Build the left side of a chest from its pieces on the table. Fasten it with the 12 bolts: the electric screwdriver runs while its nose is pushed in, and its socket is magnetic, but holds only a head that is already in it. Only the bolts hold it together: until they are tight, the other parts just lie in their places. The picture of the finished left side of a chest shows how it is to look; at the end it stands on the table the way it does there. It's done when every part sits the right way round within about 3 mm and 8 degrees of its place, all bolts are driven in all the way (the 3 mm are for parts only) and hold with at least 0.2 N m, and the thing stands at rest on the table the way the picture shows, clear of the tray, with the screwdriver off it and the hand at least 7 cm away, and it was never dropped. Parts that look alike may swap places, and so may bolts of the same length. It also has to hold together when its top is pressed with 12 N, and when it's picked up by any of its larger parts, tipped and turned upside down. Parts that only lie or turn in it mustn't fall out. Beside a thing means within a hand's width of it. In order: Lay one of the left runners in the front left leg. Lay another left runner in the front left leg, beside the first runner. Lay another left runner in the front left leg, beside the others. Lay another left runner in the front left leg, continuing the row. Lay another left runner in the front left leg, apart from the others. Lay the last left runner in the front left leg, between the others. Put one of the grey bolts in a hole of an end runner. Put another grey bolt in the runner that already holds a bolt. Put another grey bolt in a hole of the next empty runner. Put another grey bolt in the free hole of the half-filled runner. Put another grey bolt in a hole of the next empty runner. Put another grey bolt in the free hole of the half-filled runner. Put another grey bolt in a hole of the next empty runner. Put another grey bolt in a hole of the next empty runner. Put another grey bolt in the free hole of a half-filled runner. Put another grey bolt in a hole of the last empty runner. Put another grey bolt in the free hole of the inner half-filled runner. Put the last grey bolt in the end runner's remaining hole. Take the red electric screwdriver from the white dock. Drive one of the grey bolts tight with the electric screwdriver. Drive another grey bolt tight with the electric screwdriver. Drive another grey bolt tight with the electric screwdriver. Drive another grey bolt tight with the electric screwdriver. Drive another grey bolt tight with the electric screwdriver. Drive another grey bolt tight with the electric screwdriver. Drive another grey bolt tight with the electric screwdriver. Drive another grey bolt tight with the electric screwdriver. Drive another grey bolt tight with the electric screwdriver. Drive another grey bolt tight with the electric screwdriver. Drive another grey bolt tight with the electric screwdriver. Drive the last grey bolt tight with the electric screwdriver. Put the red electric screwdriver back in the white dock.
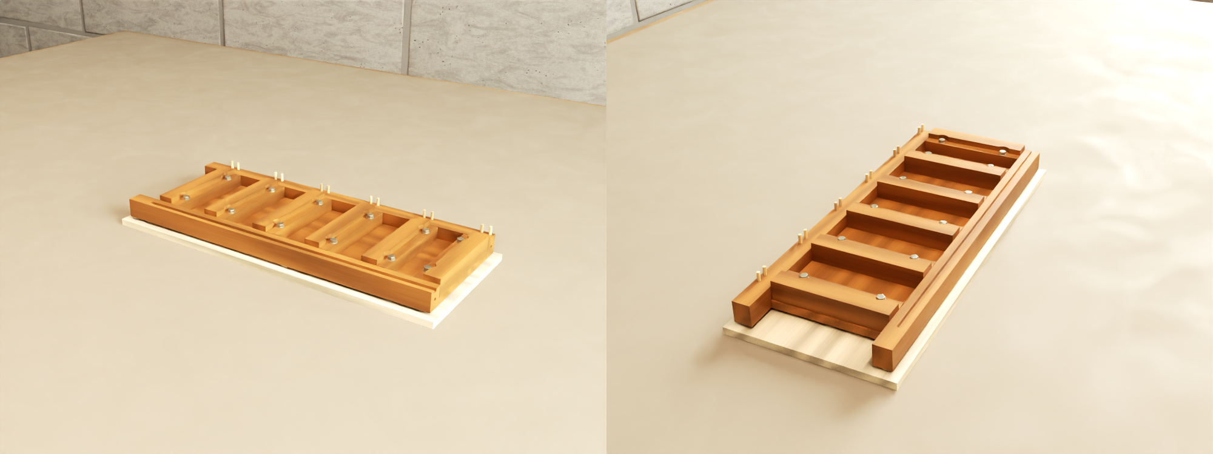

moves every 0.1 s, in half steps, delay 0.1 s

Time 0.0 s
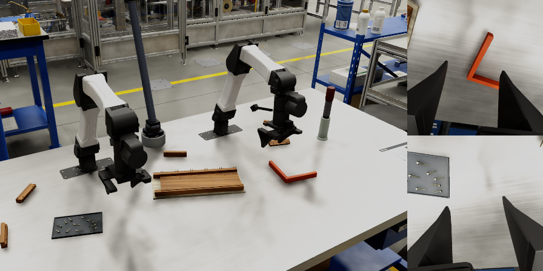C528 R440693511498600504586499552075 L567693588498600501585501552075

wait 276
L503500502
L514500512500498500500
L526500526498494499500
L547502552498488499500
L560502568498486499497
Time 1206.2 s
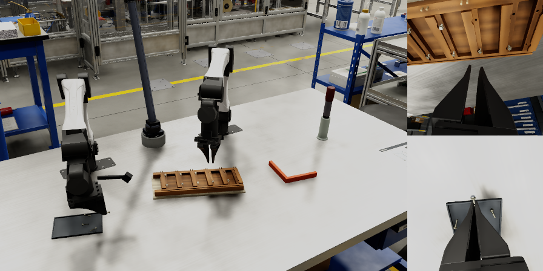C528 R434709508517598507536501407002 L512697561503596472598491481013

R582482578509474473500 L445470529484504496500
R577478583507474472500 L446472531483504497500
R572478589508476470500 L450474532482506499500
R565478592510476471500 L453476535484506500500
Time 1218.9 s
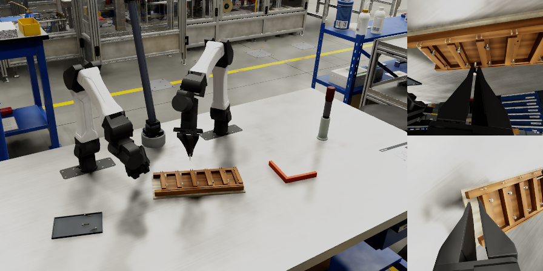C528 R453700558545577544582444514011 L503701570503595468598491481006

R447536419452444491500 L570524494527488509500
R446536417453442494500 L550530494518492508500
R443532413454440497500 L527530497
R442530412456440501500 L510524499503500502500
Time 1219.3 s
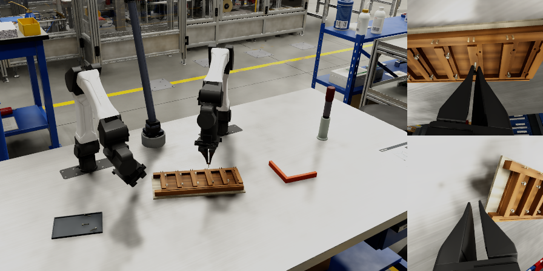C528 R443707543536588532563452561011 L515706569500599484599498487006

R441524409460438502500 L501516498
R440518407464436507500
R440514402466434508500 L499508502502500501500
R438510403468432512500
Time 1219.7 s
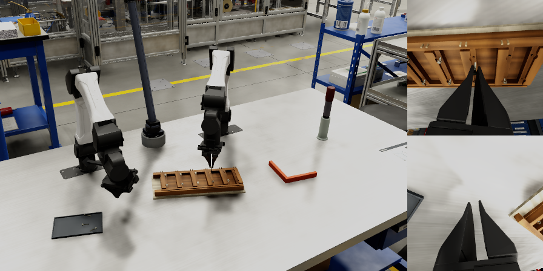C528 R432712524523596519530475592011 L516708568500599484599498488006

R436504409474432513500
R441500414478436515500
R449500428483446513500
R463500452490460513500
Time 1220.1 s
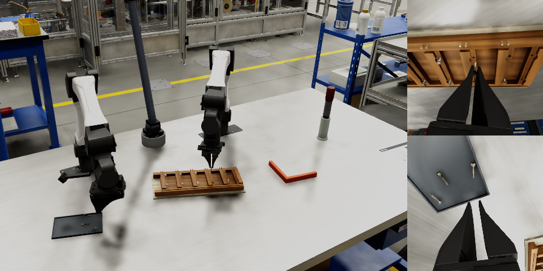C528 R420713507508599508487493599011 L516708568500599485599498488006

R478500469495476509500
hold
hold
hold
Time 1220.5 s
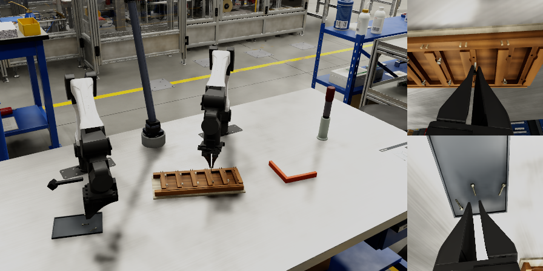C528 R416713502503600506473495596011 L516708568500599485599498488006

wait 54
R497502498
hold
hold
hold
hold
hold
hold
hold
hold
hold
hold
hold
hold
hold
hold
hold
hold
hold
hold
hold
hold
hold
hold
hold
hold
hold
hold
R497504498 L498506499
R496512500 L496506495
R497520501 L492506493499502502500
R495526502501500498500 L493508492
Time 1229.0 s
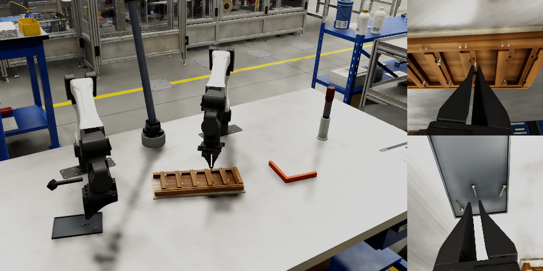C528 R416714502503600505473496596011 L516709568500599485599498487006

R493528501 L494512494501502503500
R495526502 L496514500
R497522501 L496514503
R497518501 L495512504
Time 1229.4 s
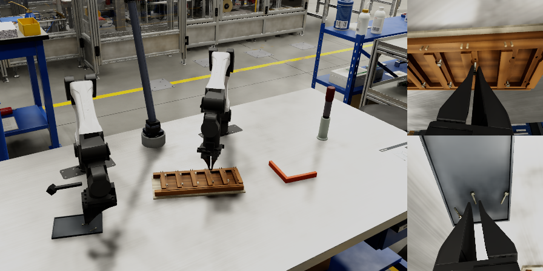C528 R415718502503600506473496596011 L515710568499599485599499487006

R497516501500498500496
R499514502 L496506507
R499510502502500501497 L496504507
L495504509500500500500
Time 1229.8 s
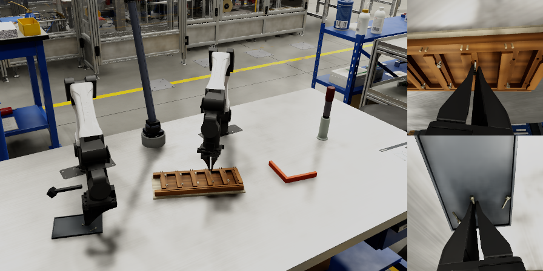C528 R415719502503600506473495596002 L515710568499599485599499487006

L497504510
L496502511
L495502513
L497502514
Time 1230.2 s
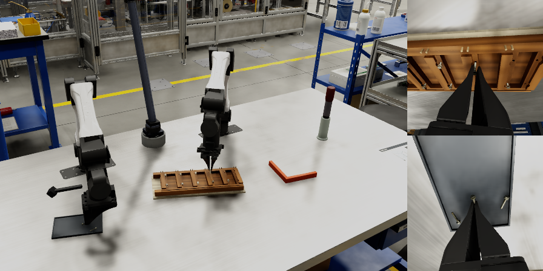C528 R415719502503600506473495596002 L515710569499599484599499487006

L498502512
L498502512
L499504511
L501506507504500500500
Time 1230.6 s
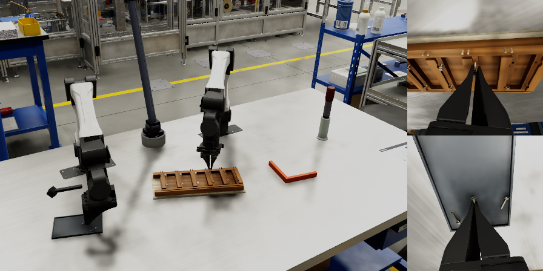C528 R415719502503600506473495596002 L515711570499599484599499487006

L501506503
L500506500
L499506497
L500506496
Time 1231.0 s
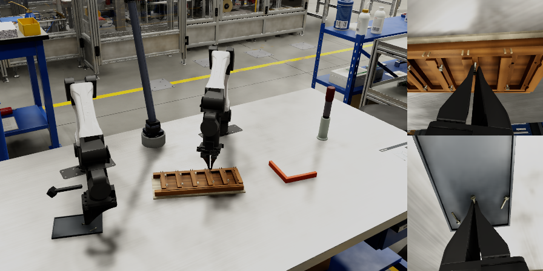C528 R415719502503600506473495596002 L515711570499599485599499487006

L501506494503500502500
L501506494
L501506494
L503506495
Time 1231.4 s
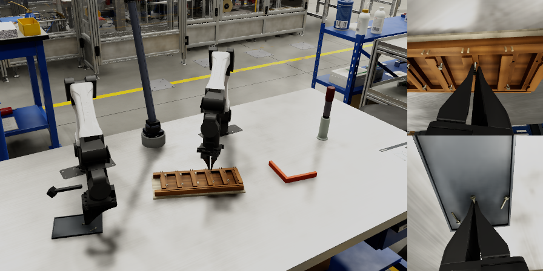C528 R415719502503600506473495596002 L515711569499599486599500487006

L502506492
L500506491
hold
L498500495496502500500
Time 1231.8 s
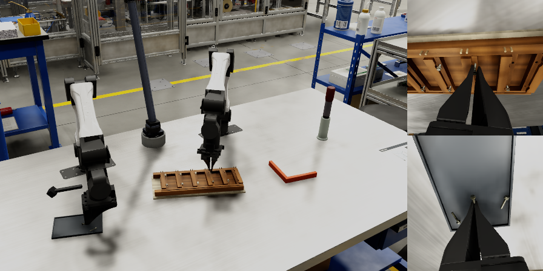C528 R415719502503600506473495596002 L515711569499599487599499487006

L497500498
L497500501496500500500
L496500503
hold
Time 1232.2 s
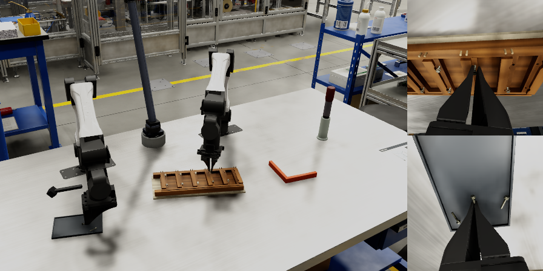C528 R415719502503600506473495596002 L515712569499599486599499487006

L497498501
hold
hold
hold
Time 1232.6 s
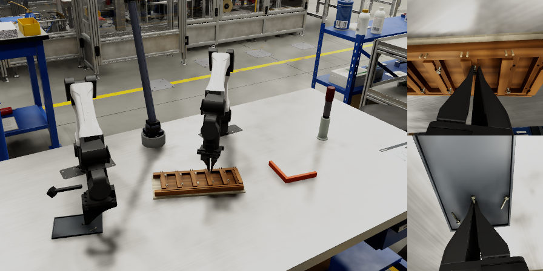C528 R415719502503600506473495596002 L515712569499599486599499487006

hold
hold
hold
hold
hold
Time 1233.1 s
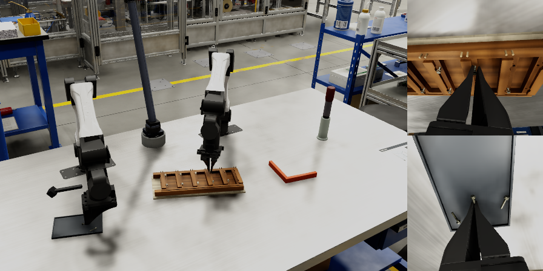C528 R415719502503600506473495596002 L515712569499599486599499487006

hold
hold
hold
hold
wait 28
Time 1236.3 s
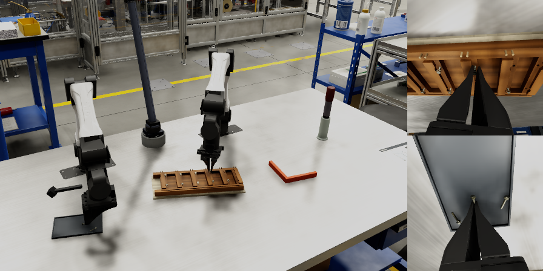C528 R415719502503600506473495596002 L515712569499599486599499487006

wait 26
R499506497 L497498501
R501496498 L500502500
R504484497498500499500 L500504500500500500507
R505472496497502498500 L498504499
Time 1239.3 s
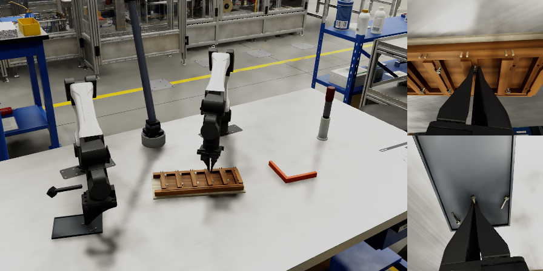C528 R415719503503600506472495596002 L515712569499599486599499487006

R511464501497508496500 L498506499500500500515
R522464517502520492500 L500506500500500500504
R536474538506532490500 L498502499500500500507
R547488559512546486500 L497494498500500500500
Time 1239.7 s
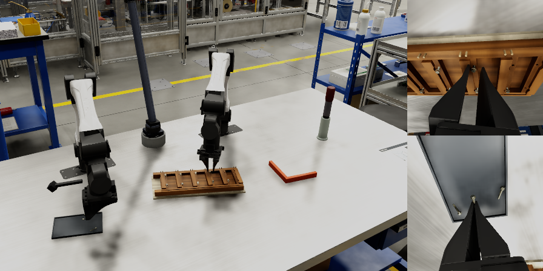C528 R418714505507600507481495598002 L515712569499599485599499487011

R555498573517554487500 L499482497498500499500
R559504579521556487500 L494468499
R560502580523556488500 L487456502494502499500
R559498579526558487500 L476448502490504497500
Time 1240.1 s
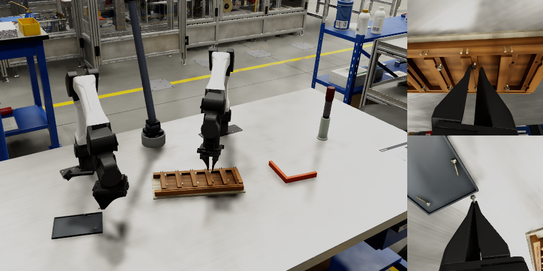C528 R429714518519597514516483597002 L515709569499599486599499487013

R558492576528556491500 L465450505487506495500
R557488578530554492500 L456460509482506495500
R557484578531552494500 L453464515481508494500
R555480582536552497500 L451466521480508495500
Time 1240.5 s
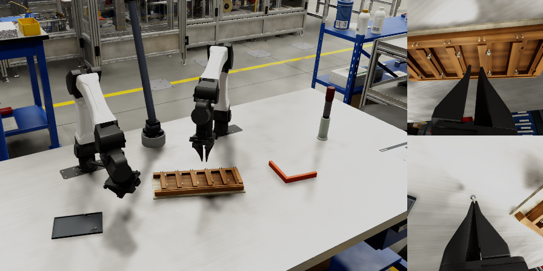C528 R440712534532592523549463579002 L507701570501597476598495483013

R554476579538550498500 L453468522480508495504
R552474575539548499500 L454468525481506496500
R547472572540546502500 L454468525480506498497
R544470568543546506500 L456468526479506500500
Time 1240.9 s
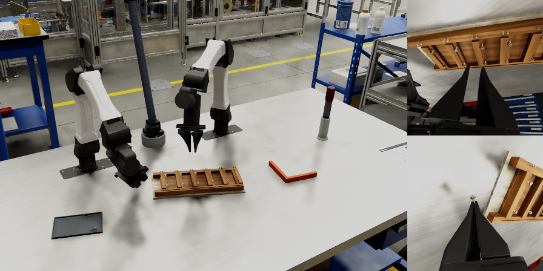C528 R450708549541585534571447546002 L498695574501593463597490478016

R540468568543544508500 L458468529479506500500
R539466566545542509500 L458470529478506502500
R536464562546540512500 L460474530480506503500
R537462557549538514500 L462474531479506504500
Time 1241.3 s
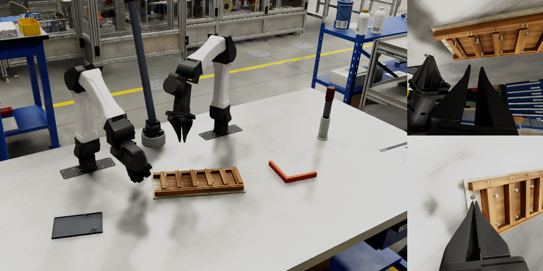C528 R458702562548575545583444505002 L489689580498586450596488475014

R536464555548536516500 L463474532479506504500
R530466553549534519500 L465474533480504507500
R524466550548530520500 L468478532482504508500
R521468544547528522500 L470482529483504506500
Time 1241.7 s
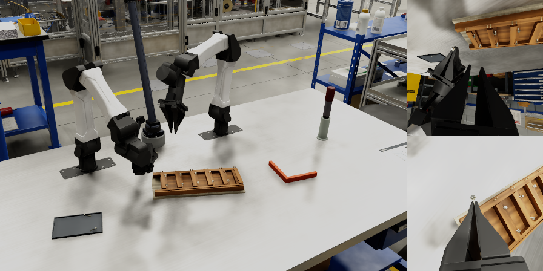C528 R464696572551566555586457472002 L482685585492580440595488472014

R516474537542524519500 L475492520485504506500
R512480527531518515500 L480506503491502504500
R506486517520510509500 L487520486496500503500
R504492509 L490530474
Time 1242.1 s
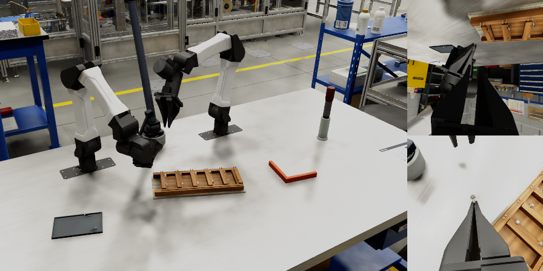C528 R467690580553555565583482448002 L477684588487574434595490470014

L492534473501500498500
R501498503 L497530477
L499520486
L499512493
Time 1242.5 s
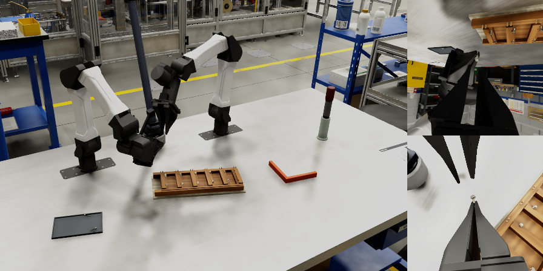C528 R467690580553554565583484447002 L475689584488574433595489470014

hold
hold
L500504500502502501500
hold
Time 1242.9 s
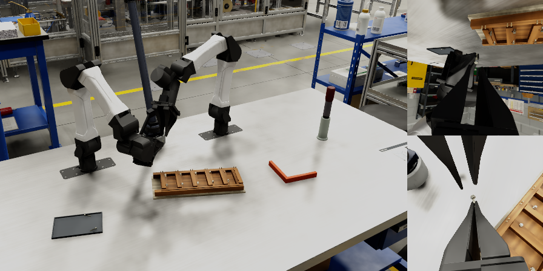C528 R467690580553554565583484447002 L475689583487574433595490470014

hold
hold
hold
L500504500
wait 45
L499506497500500500500
L499510493
L500516491
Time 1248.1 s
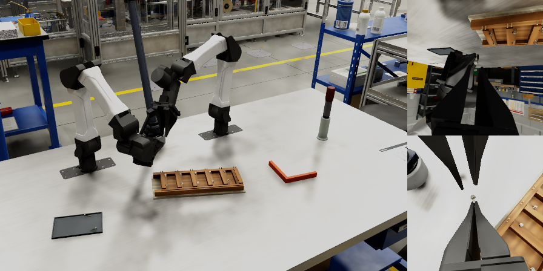C528 R467690580553554565583484447002 L475690583487574434595490470014

L500520491
L500520491
L500516491500500500496
L501512494
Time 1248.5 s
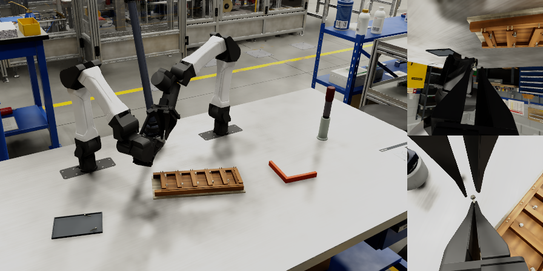C528 R467690580553554565583484447002 L475692581487574434595490470014

hold
hold
L500506500501500498497
hold
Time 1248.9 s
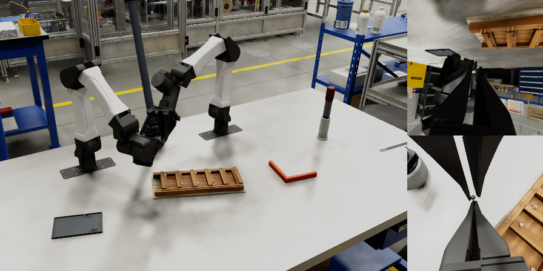C528 R467690580553554565583484446002 L475693581487573433595491471006

L505506496501500498497
hold
hold
L501506498501500498504
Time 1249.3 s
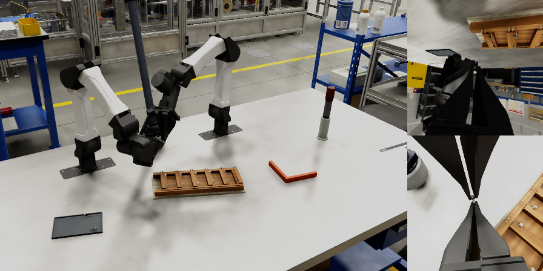C528 R467690580553554565583484446002 L475693581487573433595490470006

hold
L504506497
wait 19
R500498500500500500500 L501502498
R501500498500500500506 L500500500500500500500
R502500501 L501500498
R502500501500500500508
hold
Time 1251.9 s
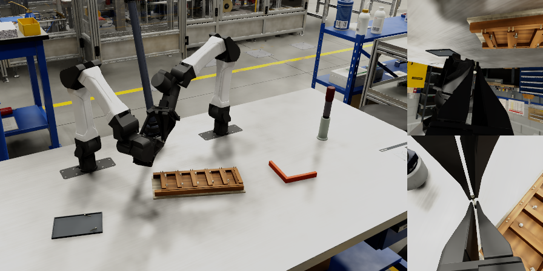C528 R467690580553554565583484446009 L475693581486573433595490470006

R499498497
R496494491 L502500497
R492490482 L505502491501500498500
R490490465496504503500 L518504480507498495500
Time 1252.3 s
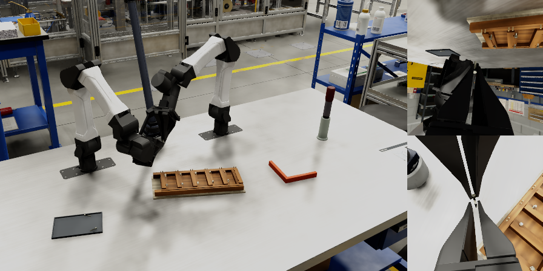C528 R467689578553554565583484446009 L475693580487573433595490470006

R490496448492508507505 L532506468512496491500
R491508431486512513500 L553508452518492489500
R491522414482516520497 L571510444522492489500
R488532404480518523500 L584512441526492490500
